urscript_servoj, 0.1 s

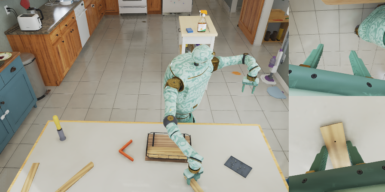R joints 86 53 -76 43 113 -98 34, 583 -555 13, -1 0 -100, 26 97 0, 44. L joints 99 68 -71 125 142 -129 -138, 429 301 182, 0 0 -100, -87 -49 -1, 62. Torso joints 211. Base. Camera 1038 -1284 1305, -61 51 -60, 66 75 -4
servoj([1.4987, 0.9215, -1.3329, 0.7437, 1.9735, -1.7084, 0.5920]) # right
rq_move(153) # right
servoj([1.7241, 1.1833, -1.2404, 2.1734, 2.4803, -2.2470, -2.4021]) # left
rq_move(111) # left
set_torso([0.211])
set_base([0.000, 0.000, 0.0000])

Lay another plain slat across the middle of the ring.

servoj([1.5080, 0.9262, -1.3317, 0.7523, 1.9774, -1.7231, 0.6033]) # right
rq_move(164) # right
set_base([0.000, 0.000, -0.0001])
